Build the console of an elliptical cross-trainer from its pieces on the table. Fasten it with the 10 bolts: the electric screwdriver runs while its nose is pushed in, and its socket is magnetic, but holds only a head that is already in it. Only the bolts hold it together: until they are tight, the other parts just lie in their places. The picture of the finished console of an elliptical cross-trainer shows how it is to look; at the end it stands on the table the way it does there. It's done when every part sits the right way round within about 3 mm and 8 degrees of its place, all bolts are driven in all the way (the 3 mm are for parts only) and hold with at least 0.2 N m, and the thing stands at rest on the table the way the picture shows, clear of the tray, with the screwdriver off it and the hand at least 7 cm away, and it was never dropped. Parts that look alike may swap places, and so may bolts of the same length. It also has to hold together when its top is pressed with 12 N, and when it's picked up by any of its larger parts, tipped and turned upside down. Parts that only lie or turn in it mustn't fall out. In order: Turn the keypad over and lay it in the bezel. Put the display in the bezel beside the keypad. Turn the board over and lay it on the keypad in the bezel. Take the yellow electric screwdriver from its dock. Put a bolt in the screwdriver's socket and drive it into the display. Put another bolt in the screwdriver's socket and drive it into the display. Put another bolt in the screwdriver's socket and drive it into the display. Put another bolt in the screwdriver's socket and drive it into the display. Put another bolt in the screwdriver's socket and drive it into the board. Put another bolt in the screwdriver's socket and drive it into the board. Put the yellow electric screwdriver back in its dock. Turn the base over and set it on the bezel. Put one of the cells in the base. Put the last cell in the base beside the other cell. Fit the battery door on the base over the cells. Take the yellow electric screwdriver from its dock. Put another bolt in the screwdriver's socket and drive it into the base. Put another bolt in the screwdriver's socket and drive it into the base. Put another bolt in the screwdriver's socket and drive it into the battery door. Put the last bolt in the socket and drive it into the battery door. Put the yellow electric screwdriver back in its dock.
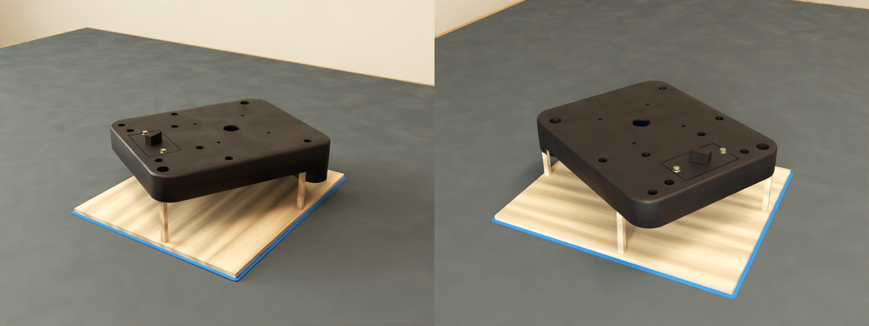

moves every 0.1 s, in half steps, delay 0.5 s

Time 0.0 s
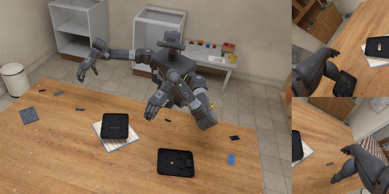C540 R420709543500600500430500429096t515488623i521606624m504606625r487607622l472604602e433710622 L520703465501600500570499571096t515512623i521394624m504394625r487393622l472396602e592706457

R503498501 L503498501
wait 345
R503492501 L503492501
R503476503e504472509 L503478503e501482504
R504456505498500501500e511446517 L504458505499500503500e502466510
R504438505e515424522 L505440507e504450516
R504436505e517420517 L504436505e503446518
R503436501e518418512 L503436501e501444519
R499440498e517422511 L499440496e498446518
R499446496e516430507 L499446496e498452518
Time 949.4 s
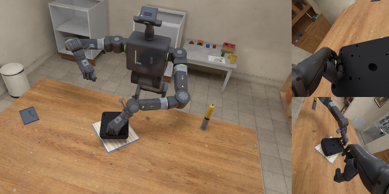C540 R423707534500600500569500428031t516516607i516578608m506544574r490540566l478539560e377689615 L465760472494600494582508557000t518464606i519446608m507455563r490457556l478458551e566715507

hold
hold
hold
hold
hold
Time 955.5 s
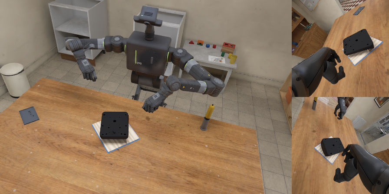C540 R423707534500600500569500428031t516516607i516578608m506544574r490540566l478539560e377689615 L523721488498600497594503535005t518468606i518439608m506456574r490460566l479460560e620694522

L556470513501508498500
L540478509
L525486505
L511492503
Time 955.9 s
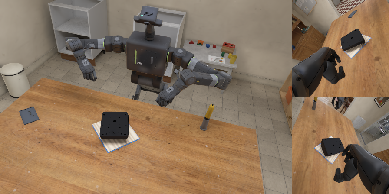C540 R423707535500600500569500428031t516516607i516578608m506544574r490540566l478539560e377689615 L542712493499600498596501528005t518468606i518439608m506456574r490460566l479460560e631689533

hold
hold
hold
hold
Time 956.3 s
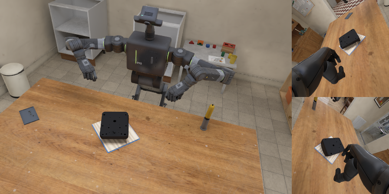C540 R423707535500600500569500428031t516516607i516578608m506544574r490540566l478539560e377689615 L552707496500600499597500523005t518468606i518439608m506456574r490460566l479460560e636687539

hold
hold
hold
hold
hold
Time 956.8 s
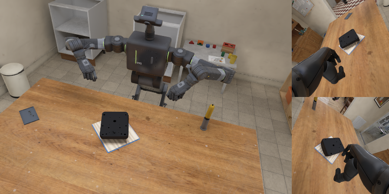C540 R423707535500600500569500428031t516516607i516578608m506544574r490540566l478539560e377689615 L553707496501600499597500524005t518468606i518439608m506456574r490460566l479460560e636687539

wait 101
Li499499500
Lt500505506i498493508
Lt500518515i497479516
Lt501530517i496465514
Lt501536510i500469507
Lt499526502i501479500
Lt497514498
hold
hold
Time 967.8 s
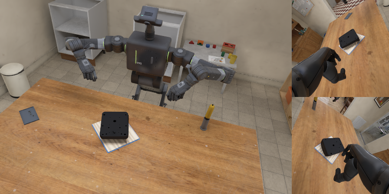C540 R423707535500600500569500428031t516516607i516578608m506544574r490540566l478539560e377689615 L553707496501600499597500524035t518485621i514415624m506456574r490460566l479460560e636687539

hold
hold
hold
Rt501497505i499504507
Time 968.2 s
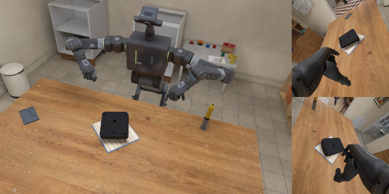C540 R423707535500600500569500428031t516516607i516578608m506544574r490540566l478539560e377689615 L553707496501600499597500524071t516512623i515395624m506456574r490460566l479460560e636687539

Rt501490513i498514515
Rt499480515i499522514
Rt497478510i501520507
Rt499484502i501510501
Rt500492500i501503500
Rt500497499i500501500
hold
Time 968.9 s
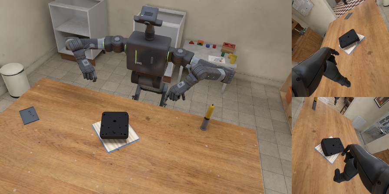C540 R423707535500600500569500428043t517508617i514590621m506544574r490540566l478539560e377689615 L553707496501600499597500524072t516512623i515395624m506456574r490460566l479460560e636687539

hold
hold
hold
hold
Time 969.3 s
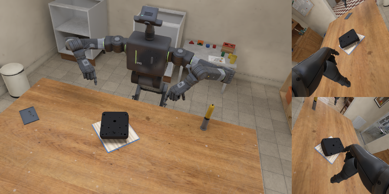C540 R423707535500600500569500428071t516489623i515605624m506544574r490540566l478539560e377689615 L553707496501600499597500524072t516512623i515395624m506456574r490460566l479460560e636687539

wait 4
Rt500504501i500499500 L500498500500502500500t500495501i500504501
R505504490t500513502i500494502 L487500506500506500500t500489502i500512502
R511514474t500517501i500489501 L468500512500514500500t500485501i500517501
R517528451500498500500t500514501i500489500 L441504520500524500500t499487500i499514500e470506457
R519540432t500512500i500491499 L419510524500532500500t499490500i499511500
R524550418500496500500t500507500i500491500 L404520528500538500500i500506500
R528552410t500508500i500495501 L397528533500540500500t500494500i500504500
R531552409t501520497i501482499m500500498r500500498l501500498 L398538535500542500500t500496500
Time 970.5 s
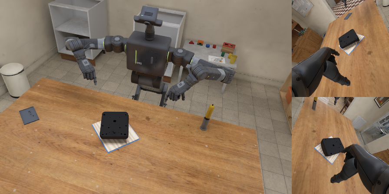C540 R424707534500600500569500428060t515496624i515599626m506544574r490540566l478539560e378690612 L551707497500600499598500521059t516504625i515404625m506456574r490460566l479460560e634688537

R531552409498498501500t502533493i502470495m500500497r500500497 L402544535500540500500i500501500
R531554409498496501500t499495500i499500499m500500499r500500499l501500500 L406548534501540502500t500498500i500505500e419528445
R533556409t499483502i499513501m500500502r500500502l500500501 L408552534501538502500t501489499i501513499m500500498r500500498l500500498
R536556410498498501500 L408558536500538500500t500499500i500499500m500500499r500500499l500501500
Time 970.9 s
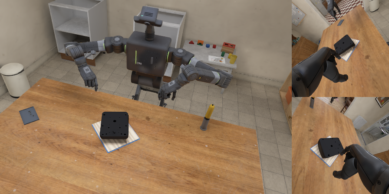C540 R428715520500600500570500429039t515511624i515586626m506544574r490540566l478539560e380696598 L536710501501600499600499500040t515492625i515417625m506456574r490460566l479460560e624691525

R535556413498498501500 L412566534500536500500t500502500m500500501r500500501
R533554413498498501500 L416570533500536500500l500500501
R528554412498496501500e552514430 L420574532501534502500
R528552410 L421578530501532502500
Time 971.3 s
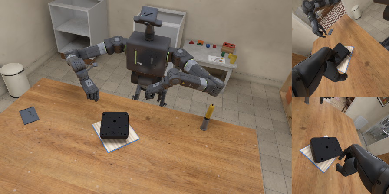C540 R434726502500600500572500430017t516526623i516571625m506544572r490540564l479539558e386703582 L517718508501600499596499473034t515488625i515421625m506456574r490460566l479460560e608696513

R528550410498498501500 L424582527499530502500
R526558426498498501500 L437584521498526501500e430538498
R519568446 L454584514498518501500
R510570472 L475578505
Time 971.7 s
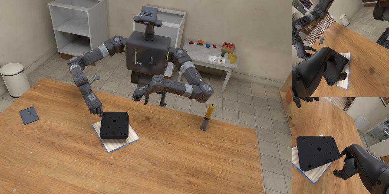C540 R440737485500600501573500431035t515513624i515581625m506544574r490540566l479539559e396707567 L500732514501600500587499450035t515487625i515419625m506456574r490460566l479461560e590704507

R505566490 L488570501501504502500
R502552501 L498556499
R504540505 L500542500
R503522503 L500524500
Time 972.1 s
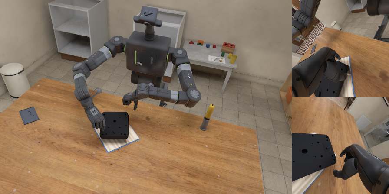C540 R445748469500600501574500433035t515512624i515581625m506544574r490540566l479539559e408710556 L487748518501600499575499434035t515488625i515419625m506456575r490460566l479461560e576712506

hold
hold
L502498501
hold
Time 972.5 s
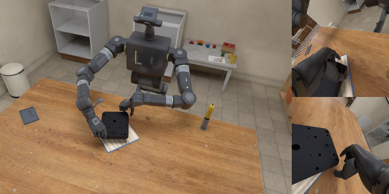C540 R446761467500600500574500433035t515512624i515581625m506544574r490540566l479539559e411715556 L484761518500600500573499432035t515488625i515419625m506456575r490460566l479461560e575718509

hold
R501498504 L500498500
R504500507 L497496497498498501500
R509500510 L494496495
R509500510 L492496494
R509498508 L494498493
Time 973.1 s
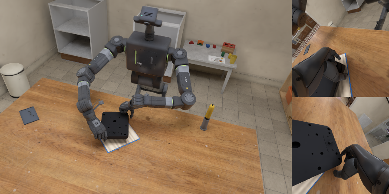C540 R446763467500600500574500433035t515512624i515581625m506544574r490540566l479539559e411715556 L484763518500600499573499432035t515488625i515419625m506456575r490460566l479461560e575719509

R508498506 L494498495
R508498506 L497498497
R506498507 L497498497
L497498497
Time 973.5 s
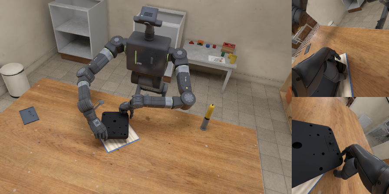C540 R447763468500600500574500433035t515512624i515581625m506544574r490540566l479539559e410716557 L483763517500600499574499433035t515488625i515419625m506456575r490460566l479461560e574719509

hold
hold
hold
hold
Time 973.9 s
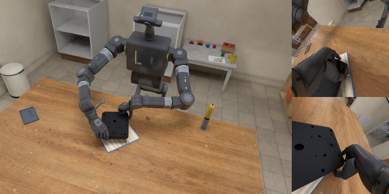C540 R448763469500600500574500433035t515512624i515581625m506544574r490540566l479539559e410716557 L482763516500600499574499433035t515488625i515419625m506456575r490460566l479461560e573719509

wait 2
R503498503
L500498500
R502498506 L499498498t498499499
hold
R501498504
R503498503 L499496498t498499500i500501500
hold
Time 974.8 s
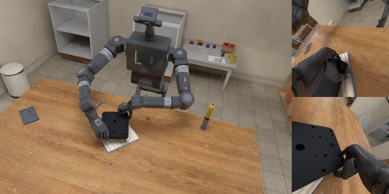C540 R448763469500600500574500433036t515512624i515581625m506544574r490540566l479539559e410717558 L482763515500600499574499433036t516488625i515418625m506456575r490460566l479461560e572719509

L499496498500500500500
Rt500500501
L498498499
R503498503 Lt498498500
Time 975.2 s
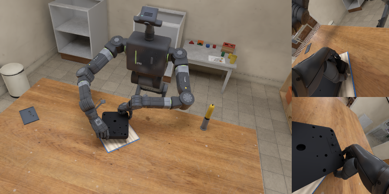C540 R449763470500600500574500433036t515512624i515582625m506544574r490540566l479539559e409717558 L481763515500600499574499433036t515488624i515418625m506456575r490460566l479461560e572719508

Li500502500
R501498504t501502500i500497500 Lt497497500
Rt501508499i500491499m500500499r500500498l500500499
Rt501514498i501485498m500500497r500500497l500500497 Li499502500
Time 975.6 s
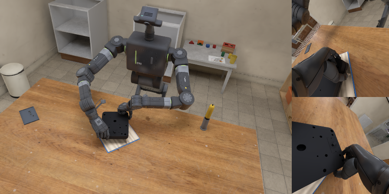C540 R449763470500600500574500433036t515512625i515582625m506544574r490540566l479539559e409717558 L481763515500600499574499433037t516489624i515418625m506456575r490460566l479461560e572719508

Rt502514498i502485498r500500497
Rt503508499i502491499m500500497r500500497l501500498 Lt496497500
Rt503502500i501495500m500500497r500500497l501501498 Li499503500
Rt504499500i501498500m500500497r500500497l500501498
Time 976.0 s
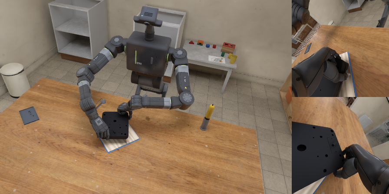C540 R449763470500600500574500433035t514513625i515581625m506544574r490540566l479539559e409717558 L481763515500600499574499433037t516489624i516418625m506456575r490460566l479461560e572719508

Rt504498500i501500500m500500497l500500498e525538501 Lt496496500e488546522
Rt503498500i501500500r500501499l500500499
Rt502498500m500500501r500501501l500500501 Li499503500
R502496501t501500500i500499500 L499496498t496498500i499500500
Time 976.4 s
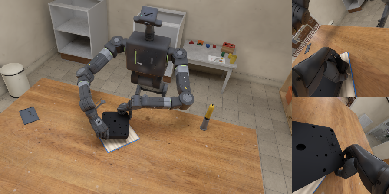C540 R449763470500600500574500433030t513517624i515578625m506544570r490540562l479540556e409717558 L481763515500600499574499433037t516489624i515418625m506456575r490460566l479461560e572719508

R502498499t500501500i500499500m500500501r500499500l500500501 L500498500
Rt500501500i501500500m500500499r500499499l500500499 Li499500500
Rt500499500i500501500
R501496502i500502500 L500498500
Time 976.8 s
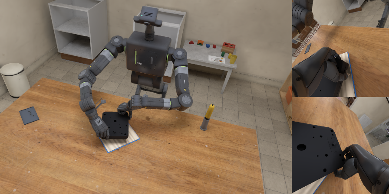C540 R449763470500600500574500433034t515513624i515581625m506544567r490541560l479540554e412722559 L481763515500600499574499433037t515489625i515418626m506456575r490460566l479461560e571724511

Rt500498500i500503500
Rt500498500i500502500 Lt497499499i500500499
Rt500498500 L500498500
Rm500500503r500500502l501499502
R500498500m500500505r500500504l501498503 L501498502
